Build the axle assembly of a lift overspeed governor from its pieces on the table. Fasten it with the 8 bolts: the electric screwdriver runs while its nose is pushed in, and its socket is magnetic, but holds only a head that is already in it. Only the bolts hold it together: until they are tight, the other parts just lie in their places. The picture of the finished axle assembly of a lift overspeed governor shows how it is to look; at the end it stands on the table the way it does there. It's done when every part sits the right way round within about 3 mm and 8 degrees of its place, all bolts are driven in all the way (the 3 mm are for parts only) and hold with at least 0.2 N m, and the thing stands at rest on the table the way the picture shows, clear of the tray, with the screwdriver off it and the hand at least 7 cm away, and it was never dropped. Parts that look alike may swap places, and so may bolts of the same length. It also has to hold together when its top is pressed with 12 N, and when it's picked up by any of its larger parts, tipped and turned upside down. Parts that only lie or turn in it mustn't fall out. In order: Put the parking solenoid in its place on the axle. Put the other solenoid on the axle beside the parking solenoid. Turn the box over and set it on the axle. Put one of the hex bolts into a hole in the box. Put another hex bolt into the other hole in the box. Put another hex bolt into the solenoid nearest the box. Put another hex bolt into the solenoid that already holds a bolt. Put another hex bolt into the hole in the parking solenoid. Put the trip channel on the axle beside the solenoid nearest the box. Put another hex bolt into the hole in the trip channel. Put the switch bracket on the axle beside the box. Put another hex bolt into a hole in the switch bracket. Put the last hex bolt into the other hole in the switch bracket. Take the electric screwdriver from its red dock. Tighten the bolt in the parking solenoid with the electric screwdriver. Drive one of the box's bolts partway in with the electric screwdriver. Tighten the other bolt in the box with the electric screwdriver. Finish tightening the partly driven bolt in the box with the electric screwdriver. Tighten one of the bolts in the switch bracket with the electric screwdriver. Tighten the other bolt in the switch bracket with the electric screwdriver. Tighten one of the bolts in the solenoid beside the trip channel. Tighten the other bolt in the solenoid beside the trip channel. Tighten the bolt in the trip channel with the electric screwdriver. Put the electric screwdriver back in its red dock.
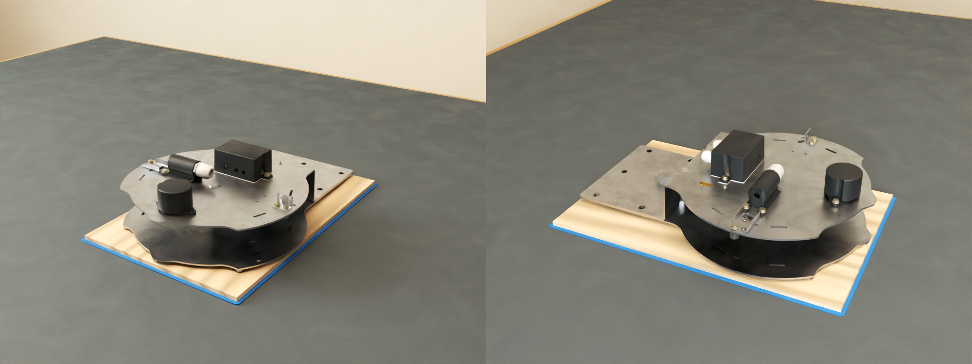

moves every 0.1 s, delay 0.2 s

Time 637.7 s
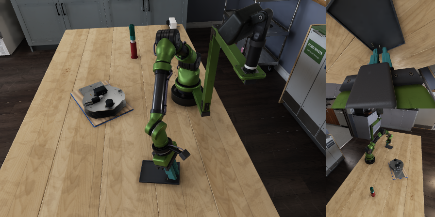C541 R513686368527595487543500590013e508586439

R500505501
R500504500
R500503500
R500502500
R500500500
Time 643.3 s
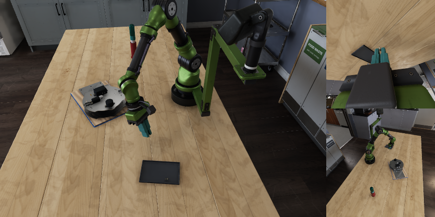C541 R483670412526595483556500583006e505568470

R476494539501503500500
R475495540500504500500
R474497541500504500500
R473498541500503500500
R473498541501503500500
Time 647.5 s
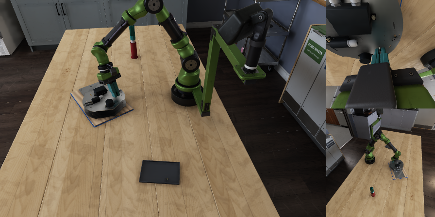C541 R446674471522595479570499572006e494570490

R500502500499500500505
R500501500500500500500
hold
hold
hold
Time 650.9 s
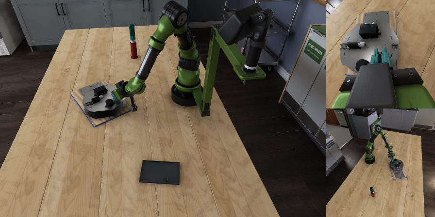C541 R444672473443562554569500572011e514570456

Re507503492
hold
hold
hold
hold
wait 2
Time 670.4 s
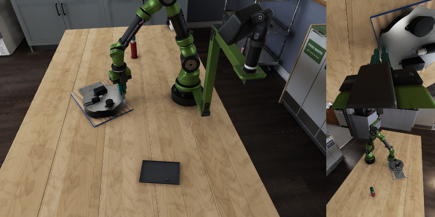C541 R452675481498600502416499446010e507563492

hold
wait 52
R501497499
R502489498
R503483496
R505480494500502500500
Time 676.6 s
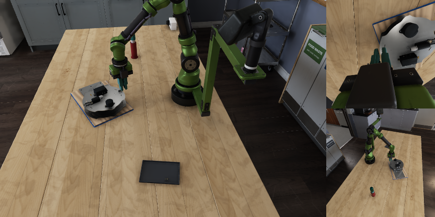C541 R456664473499600501409500458010e516560490

R513488469498518500500
R514489468498518499500
R514491468498518499500
R514492469498518500500
R514493469498518500500
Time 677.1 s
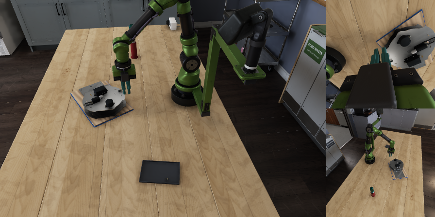C541 R464658456500600499400500491010e521559488

R514494469498519500500
R514494469498519500500
R513495468498518500500
R514496467498518500500
R515497468498519500500
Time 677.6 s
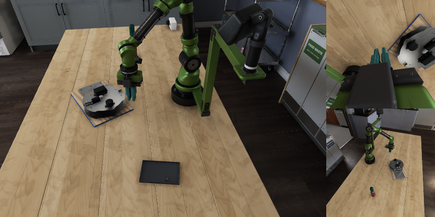C541 R471655440498600496403499523010e523559486

R515498469498519500500
R514499470498518501500
R512500470498518501500
R512500470498519501500
R513500470499519501500
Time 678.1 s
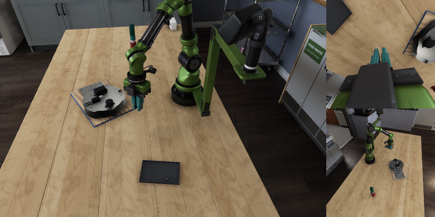C541 R479654422495600494419499558010e521560482

R514501470499518501500
R513502469498518501500
R512503469498519501500
R512504469499519501500
R513506469499518501500
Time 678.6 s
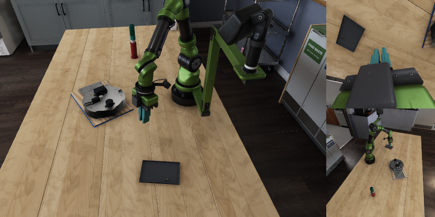C541 R486655406491599494441499581010e517562474

R514509469498518502500
R514512469499519502500
R514514469499519501500
R514517470499518501500
R515521470499518502500
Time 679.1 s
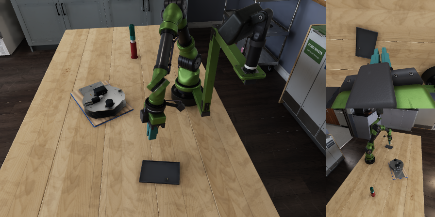C541 R494662387486599497476499597010e514569459

R514525470499518502500e496523468
R514529471499518502500e489528468
R513530474499516502500e488530471
R511526478500513501500e490528475
R508521483500510501500e492524481
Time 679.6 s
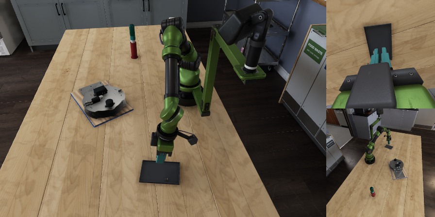C541 R502675373483598502506499600010e511582441

R505516488499507501500
R502510492499504500500
hold
R500501500
R500500500500500500500
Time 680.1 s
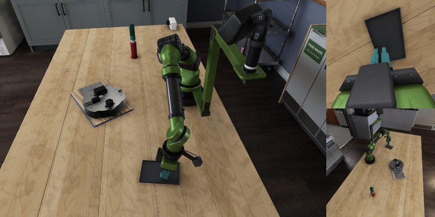C541 R504682367482598504518500598010e509591434

R500500500
hold
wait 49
R500501500
R500503499
R500505499
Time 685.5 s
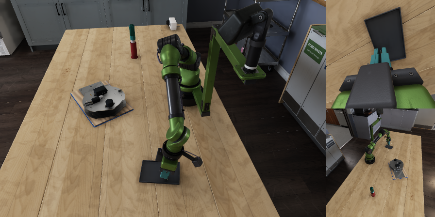C541 R504682367482598504518500598010e510591434

R500505500
R500505500
R500505500
R500505500
R500506500
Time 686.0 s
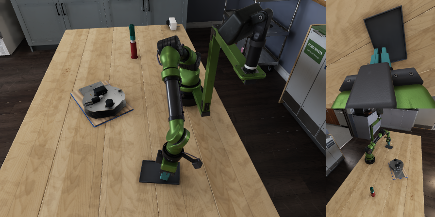C541 R504685367482598504518500598010e509592433

R501506500
R500504500
R500503500
R500500500
hold
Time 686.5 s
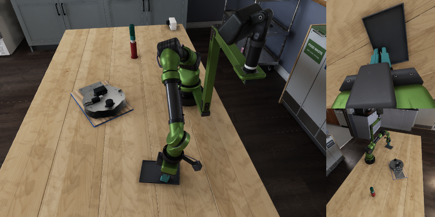C541 R504688367482598504518500598010e509593433

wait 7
R500500500
R500502500
hold
R500503500
R500503500
R500503500
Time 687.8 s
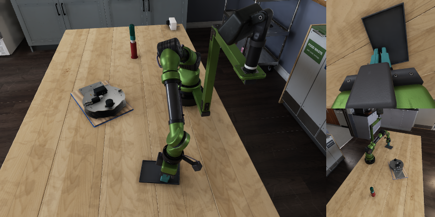C541 R504688367482598504518500598010e509593433

R500503499
R500500500
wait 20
R500500500500500500490
hold
hold
hold
hold
hold
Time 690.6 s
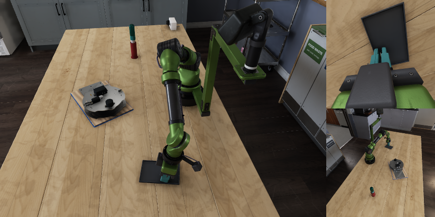C541 R504688367482598504518500598006e509593432

hold
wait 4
Re509497499
hold
hold
hold
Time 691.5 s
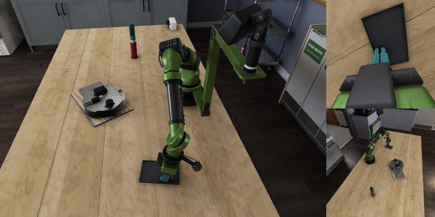C541 R504688367482598504518500598006e512592432

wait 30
R500498500
R500492500
R499486501e497494506
R497485505500501500500
R494487511500502500500
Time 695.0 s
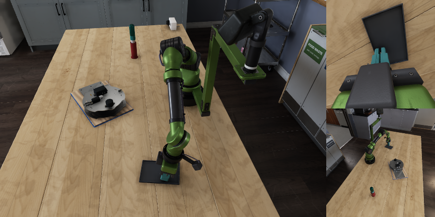C541 R504684368482598503518500598006e511591433

R489489519500503500500
R484490527500504500500
R480490534501505500500
R478489539501506500500
R477490541500507500500
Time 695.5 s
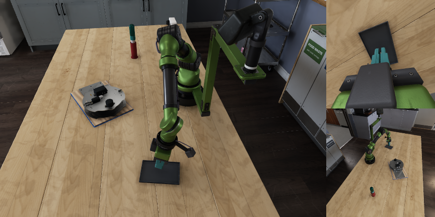C541 R497679379482598505524500597006e508582443

R476491541500507500500
R477491541501506500500
R479491541501506500500
R478491541500507500500
R476492541500507500500
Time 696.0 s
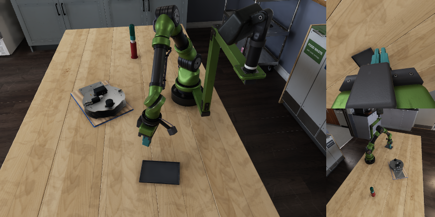C541 R483673404483598507537500593006e508571459

R476493540501507500500
R476494540501506500500
R476495541500506500500
R476495542500507500500
R476494542501507500500
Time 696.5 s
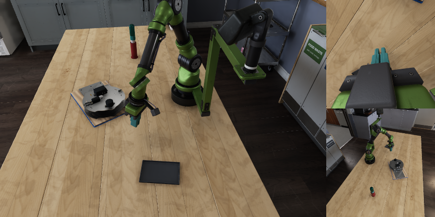C541 R471670425484598508548500588006e510565473

R477494542501506500500
R478495542500506500500
R477496543500507500500
R476498542500507500500
R476501541501507500500
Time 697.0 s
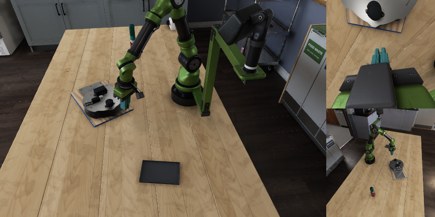C541 R458667448486598510558500581006e513562482

R477502541501506500500
R478501539500506500500e492502512
R481501533500505501500
R485503526501504501500
R491506517501503500500
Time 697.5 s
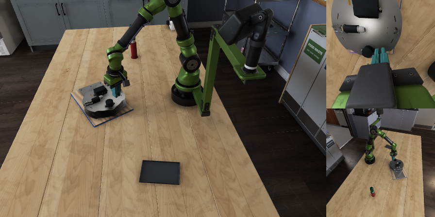C541 R445668471487598512568500573006e509563487

R495507509
R497504504
hold
hold
hold
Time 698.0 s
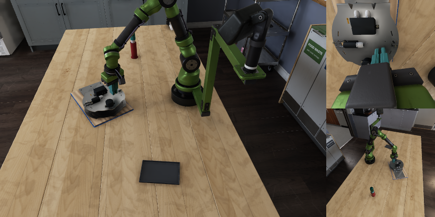C541 R443670474487598513569499572006e506564488

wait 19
R500502500
R500506500
R500510500
R500511500
R500509500
R500506500
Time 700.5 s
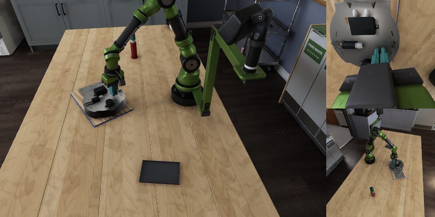C541 R443673474487598513569499572006e504565487

R500504500499500500515
R500502500499500500505
hold
hold
hold
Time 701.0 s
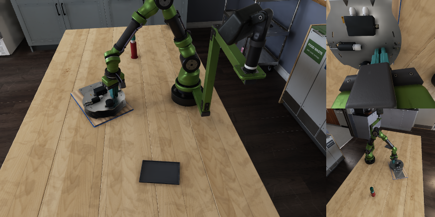C541 R443675474487598512569500572007e503565487

hold
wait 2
R500501500501500501500
R500500500502500502500
R500500500503499504500
R500499500506499506500
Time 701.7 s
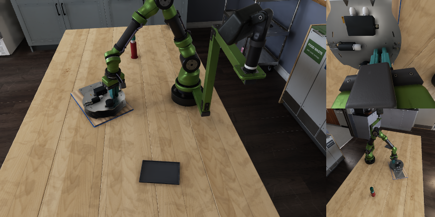C541 R443675474485598514569500572011e503565487

R500498500508499508500
R500498500509499510500
R500498500510500511500
R500498500511500511500
R500498500511500512500
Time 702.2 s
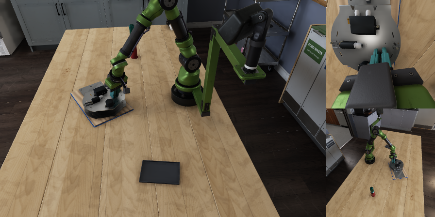C541 R443674474468590529568500573011e507564481

R500498500511501512500
R500498499511501512500
R500499500511500511500
R500499500510500510500
R501499500508500509500
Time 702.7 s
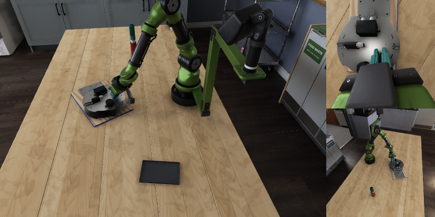C541 R443673474452575545568500573011e508566472

R501499499507500507500
R500499499505500505500
R500500500503500504500
hold
R500500500
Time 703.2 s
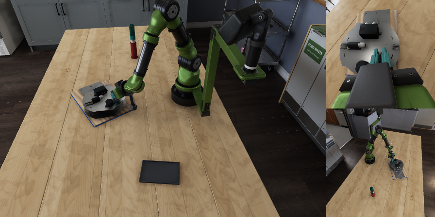C541 R443673474443562553568500573011e506569465

hold
hold
Re511501486
hold
hold
hold
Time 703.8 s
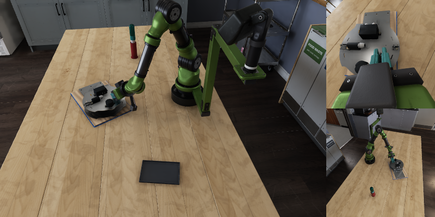C541 R443673474443562553568500573011e509569461

hold
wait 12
R500500500501500500500
R500499500503500502500
R500499500504500504500
R501499500507500507500
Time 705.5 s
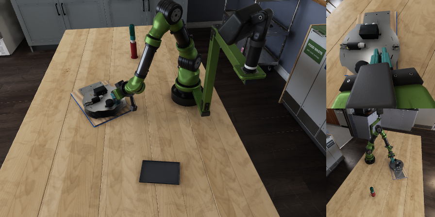C541 R443673474441560555568500573011e509570460

R501499499510500509500
R501499499511500511500
R501499499511500512500
R500499499510500511500
R500500499508499508500
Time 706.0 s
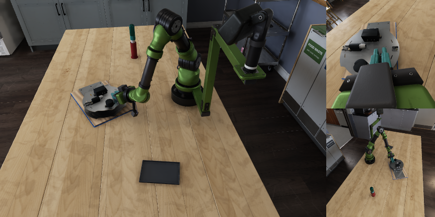C541 R443672474433539563568499573011e509578448

R501500499505499506500
R501500500503500504500
R500500500502501502500
hold
hold
